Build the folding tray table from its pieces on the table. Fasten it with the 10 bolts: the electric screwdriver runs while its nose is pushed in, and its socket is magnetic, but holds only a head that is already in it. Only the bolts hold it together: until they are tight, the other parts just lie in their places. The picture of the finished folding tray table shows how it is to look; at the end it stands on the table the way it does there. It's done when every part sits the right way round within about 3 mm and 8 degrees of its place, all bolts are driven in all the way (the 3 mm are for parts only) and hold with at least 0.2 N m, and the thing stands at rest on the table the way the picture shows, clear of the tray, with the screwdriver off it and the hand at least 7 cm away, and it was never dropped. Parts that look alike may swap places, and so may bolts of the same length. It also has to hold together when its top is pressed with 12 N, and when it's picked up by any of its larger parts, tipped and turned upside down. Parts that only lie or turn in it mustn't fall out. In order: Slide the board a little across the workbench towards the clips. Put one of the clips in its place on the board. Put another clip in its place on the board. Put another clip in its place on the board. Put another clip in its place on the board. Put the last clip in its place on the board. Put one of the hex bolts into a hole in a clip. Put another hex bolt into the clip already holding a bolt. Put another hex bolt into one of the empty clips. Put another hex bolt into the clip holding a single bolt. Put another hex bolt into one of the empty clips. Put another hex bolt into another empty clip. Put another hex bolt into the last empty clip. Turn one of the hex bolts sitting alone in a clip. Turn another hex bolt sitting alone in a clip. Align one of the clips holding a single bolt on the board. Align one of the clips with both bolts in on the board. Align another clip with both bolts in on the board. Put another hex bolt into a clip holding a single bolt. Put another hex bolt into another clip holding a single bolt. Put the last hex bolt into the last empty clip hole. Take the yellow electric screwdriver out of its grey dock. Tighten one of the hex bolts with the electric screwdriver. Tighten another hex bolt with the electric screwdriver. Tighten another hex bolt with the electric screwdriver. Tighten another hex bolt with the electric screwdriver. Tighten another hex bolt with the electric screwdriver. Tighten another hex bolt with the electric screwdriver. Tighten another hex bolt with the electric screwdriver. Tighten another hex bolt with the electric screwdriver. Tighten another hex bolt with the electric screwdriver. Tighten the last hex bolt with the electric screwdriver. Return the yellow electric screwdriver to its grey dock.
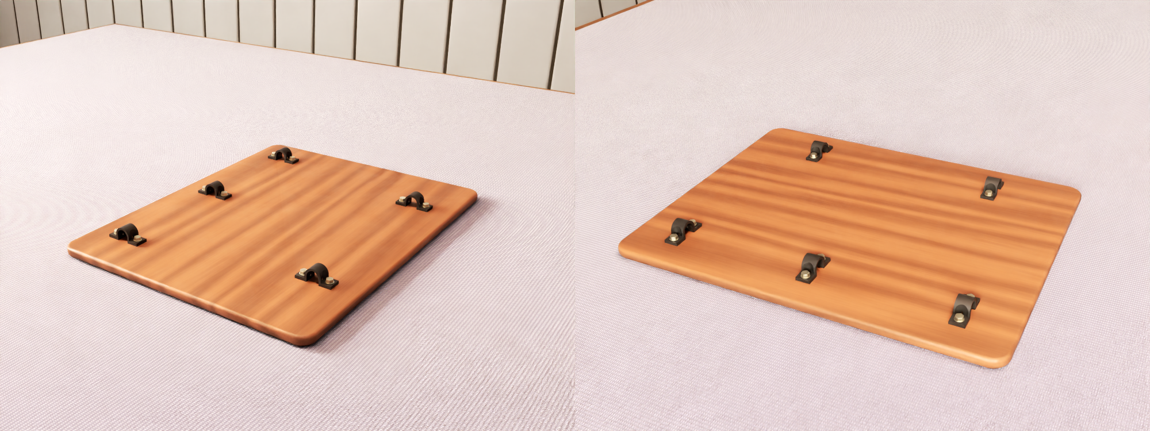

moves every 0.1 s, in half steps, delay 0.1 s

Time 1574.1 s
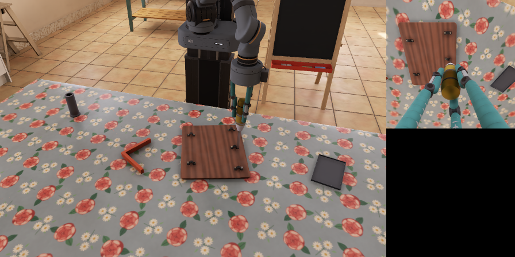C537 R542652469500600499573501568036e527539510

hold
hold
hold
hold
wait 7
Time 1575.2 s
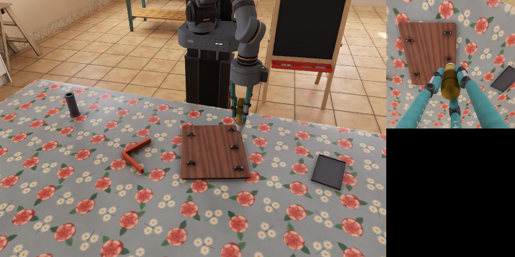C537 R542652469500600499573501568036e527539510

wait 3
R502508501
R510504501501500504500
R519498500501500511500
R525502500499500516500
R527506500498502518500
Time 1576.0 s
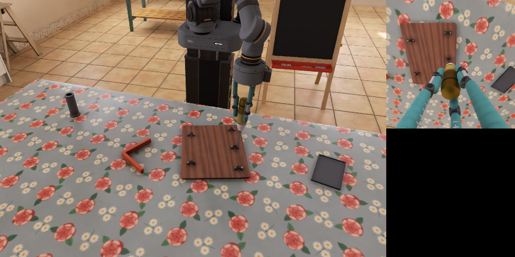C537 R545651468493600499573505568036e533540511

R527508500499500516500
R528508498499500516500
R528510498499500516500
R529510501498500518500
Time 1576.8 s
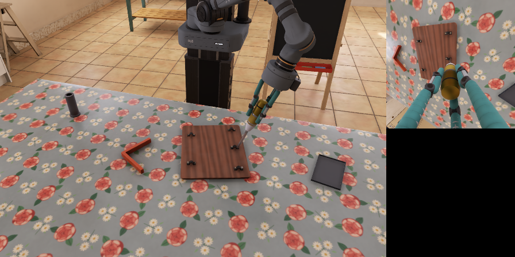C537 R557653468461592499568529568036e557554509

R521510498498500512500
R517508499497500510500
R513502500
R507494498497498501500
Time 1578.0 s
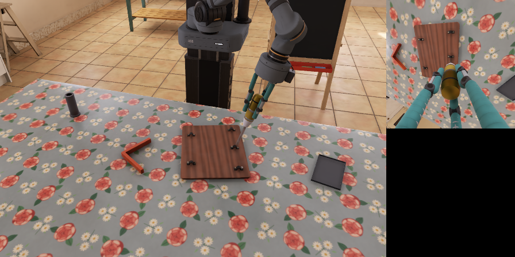C537 R545645467484599498572513568036e536539512

R444486493503500471500
R466492496502500482500
R486496498
R496498499
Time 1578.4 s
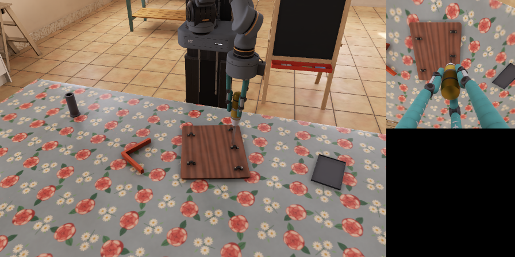C537 R536644466500600500573500569036e522536512

hold
hold
hold
hold
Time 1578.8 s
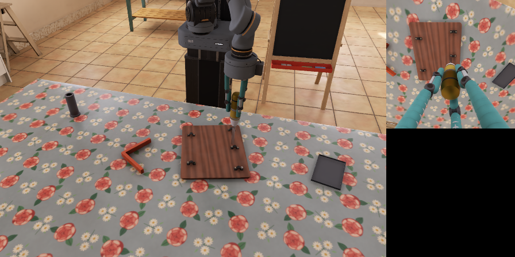C537 R536644466499600500573501569036e522536512

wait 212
R499498502498500499500
R498502506496500501500e491498508
R496508511493500502500
R494514519489500501500e489490522
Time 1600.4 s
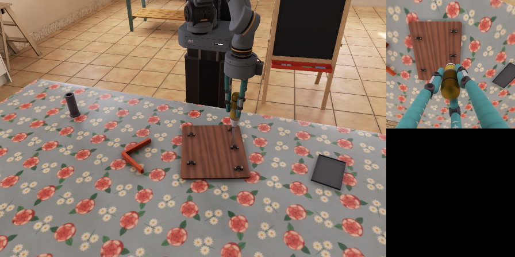C537 R536646467498600496573504569036e522536514

R498514527485500500500
R501512532486500498500e487486529
R502510532490500497500
R502506526494500498500e488494519
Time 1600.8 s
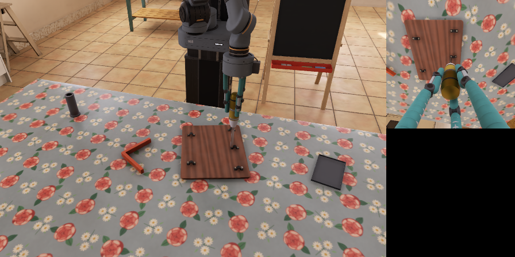C537 R536649473500599486573510568036e519533520

R502502513496500499500
hold
R499498502
hold
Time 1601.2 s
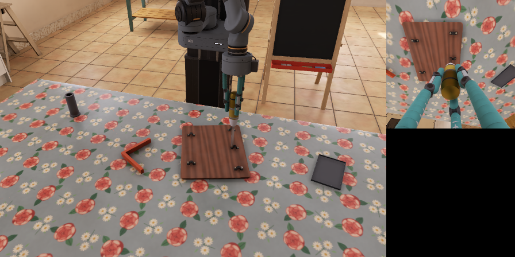C537 R536649475500599485573510568036e518532521

hold
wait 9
R502498501
R504498501
R506496502
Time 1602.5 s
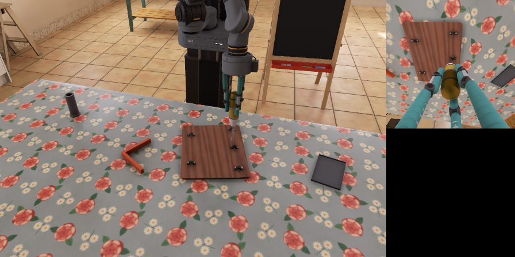C537 R537649475500599485573511568036e518532521

hold
hold
hold
hold
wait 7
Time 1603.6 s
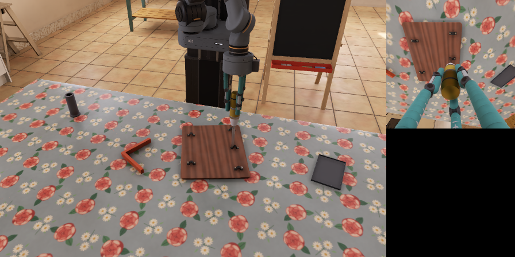C537 R537649475500599485573511568036e519532521

hold
hold
R499500502
hold
R500500500
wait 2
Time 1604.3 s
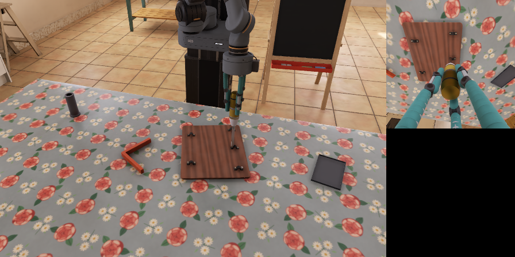C537 R537649475500599485573511568036e519532521

hold
hold
hold
hold
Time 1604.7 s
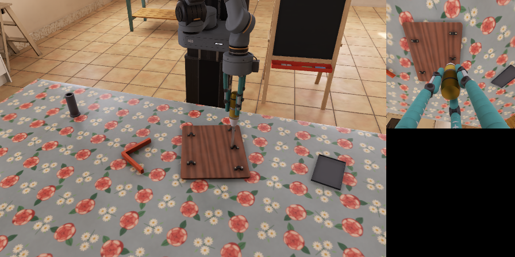C537 R537649475499599485573511568036e519532521

hold
hold
hold
hold
hold
hold
R500500500
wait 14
R502500501
R502502501
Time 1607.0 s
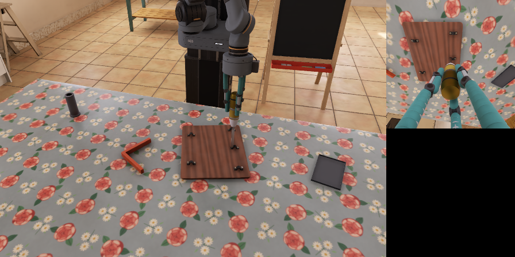C537 R537650475499599485573511568036e519533521

R502502501
R502502501
R500504500
hold
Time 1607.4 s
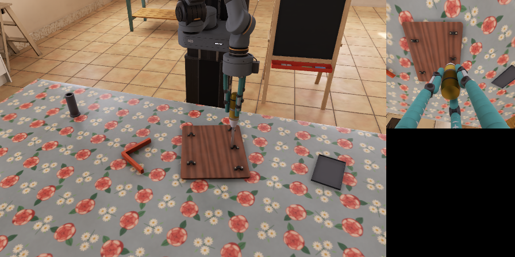C537 R537650475499599485573511568036e519533520

R500506500
hold
R503506499
R502504494503500499500
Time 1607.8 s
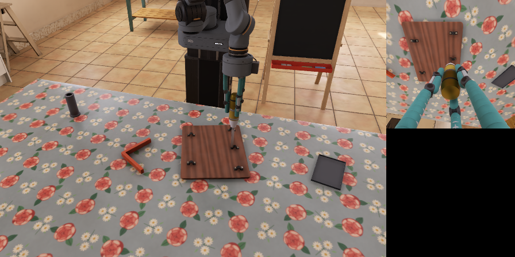C537 R537651475499599484573511568036e519533520

R501504490507500498500
R500506485509500497500
R499506483511500497500
R500504481511500499500
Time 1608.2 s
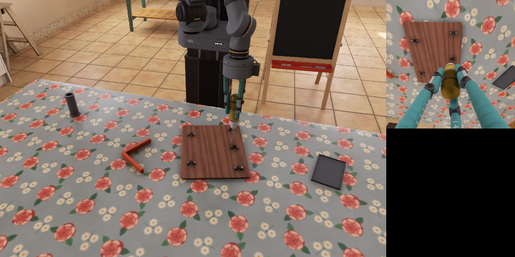C537 R537650472499600491573506568036e519536516

R499506483509500499500
R498508485507500498500
R498506487505500497500
R499506491503500499500
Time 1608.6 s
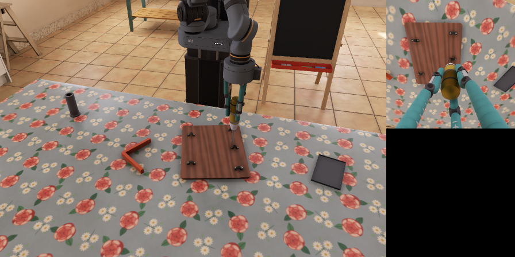C537 R536651468500600499572500569036e519540512

hold
hold
hold
hold
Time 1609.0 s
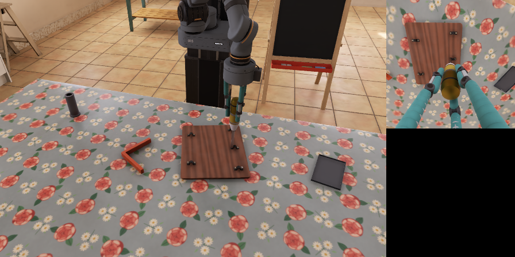C537 R537651468500600499572501569036e519540511

hold
hold
hold
hold
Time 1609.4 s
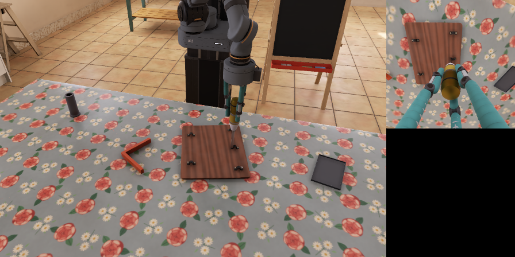C537 R537651468500600499572501569036e520540511

hold
hold
hold
hold
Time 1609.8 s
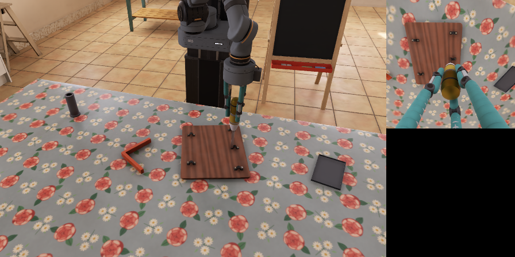C537 R536651468500600499572501569036e519540511

hold
R499506497
hold
hold
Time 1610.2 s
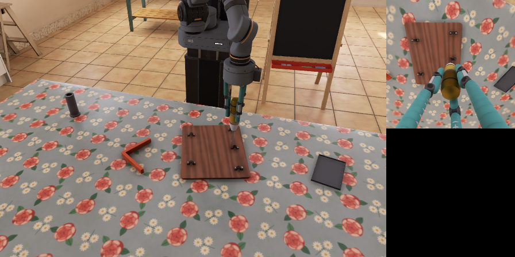C537 R536651468500600499572500569036e519540511

R501506498
hold
hold
R499506497
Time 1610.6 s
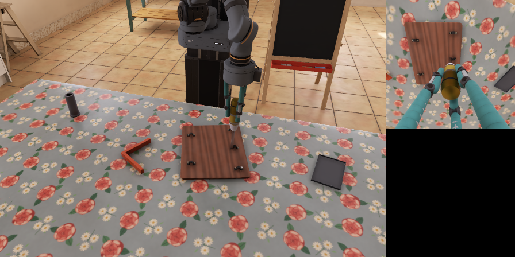C537 R537651468500600499572501569036e520540511

R499508497
hold
hold
hold
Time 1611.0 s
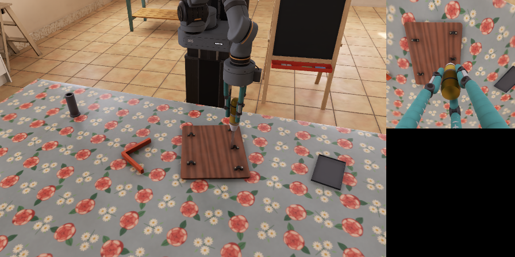C537 R537651468500600499572501569036e520540511

hold
R499508497
hold
R499506497
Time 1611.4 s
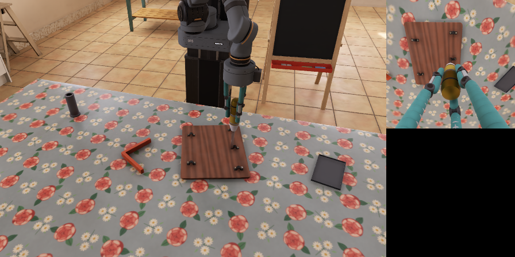C537 R537652468500600499572501570036e520540511

hold
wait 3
R499508497
hold
hold
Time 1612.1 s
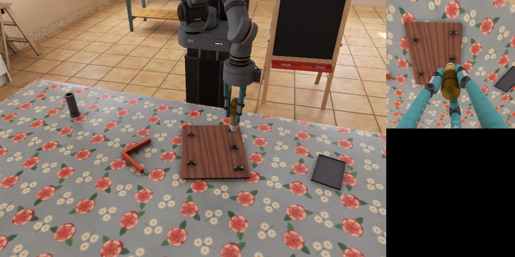C537 R537652468500600499572501569036e520540511

hold
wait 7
Re512496495
hold
hold
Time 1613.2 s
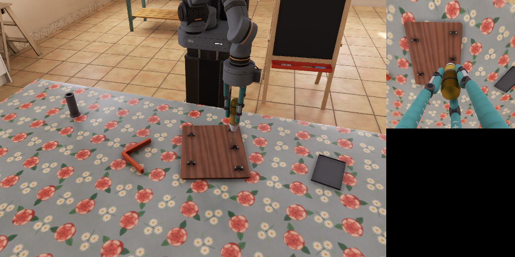C537 R536652468500600499573500569036e521540510

hold
hold
hold
hold
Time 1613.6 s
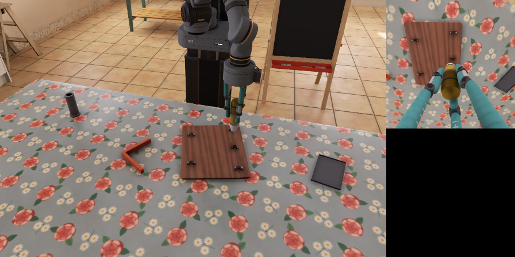C537 R536652468500600499573500569036e521540510

hold
hold
R496506499499500497500
R488502498500500492500
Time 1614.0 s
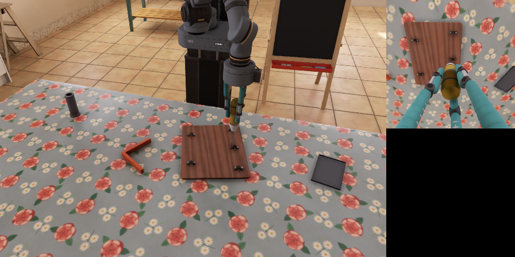C537 R536652468500600499572500569036e521539511

R480498498500500487500
R474500496499502483500
R470502497499502483500
R470504497499500483500
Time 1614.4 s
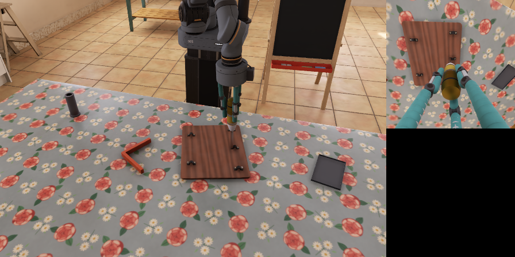C537 R531651468514599500572490569036e511539511

R471506499498500485500
R473506500498500485500
R473508500498502485500
R473510500499502483500
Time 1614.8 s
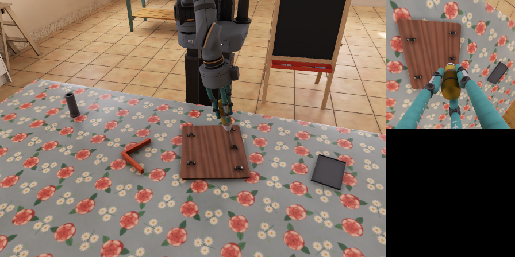C537 R526652468528596499570480569036e500540510

R473512500499500483500
R475514499500500485500
R480514498500500487500
R484512499499500489500
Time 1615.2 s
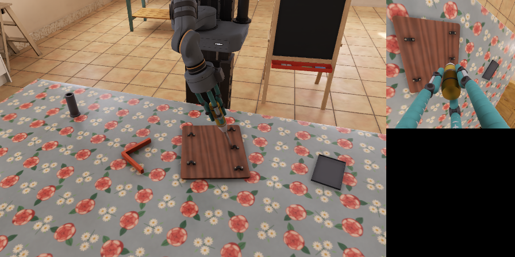C537 R521654468540592500566471569036e489544509

R485510500500500492500
R487506500500502494500
R489502501499502496500
R496494501
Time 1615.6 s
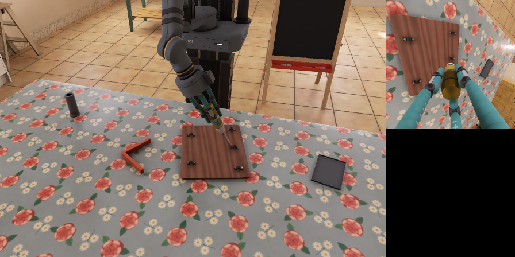C537 R518655468548588500564466569036e484547508

R500484500499500504500
R508470500500500508500
R512458502501500509500
R514444502501500509500
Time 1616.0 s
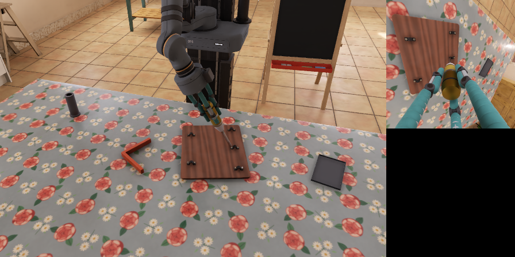C537 R519650468543590499566469569036e487542511

R510436501500500506500
R505432504
R501438504
R499456502
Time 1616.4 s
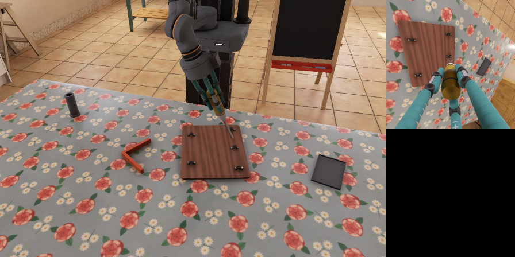C537 R520636469540592499567471569036e490534517

R500474500
R500488500
hold
hold
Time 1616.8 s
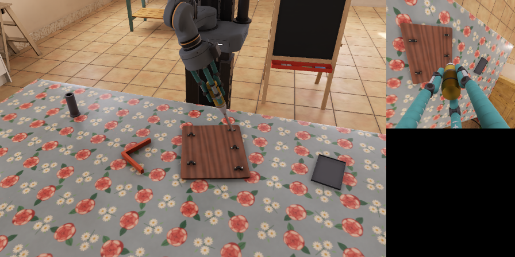C537 R520633469541591499567471569036e490533519

hold
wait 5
B500501500
B500507500
B500519500
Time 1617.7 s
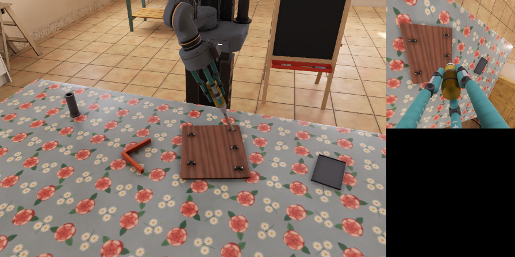C537 R520633469541591499566471569036e491533518

R503498499 B500532500
B500544500
B500554501
B501560501
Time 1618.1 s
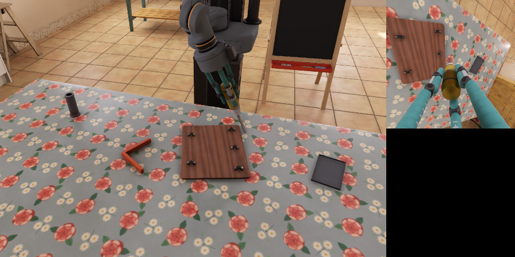C537 R538633463541591499566471569036e507533513

B501562500
B500561500
B500558500
B501551500
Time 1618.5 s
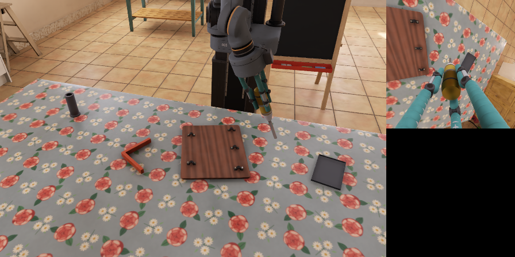C537 R566633454540592499566471569036e533533505

B501541500
B500530501
B500516500
hold
